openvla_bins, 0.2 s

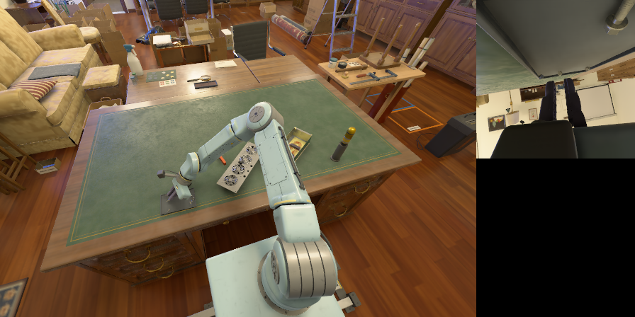R -291 155 828, -64 71 27, 49 66 -58, 12. Base. Camera 1522, 0 -65 -76

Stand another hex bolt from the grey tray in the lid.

122 134 129 128 128 130 43 128 128 128
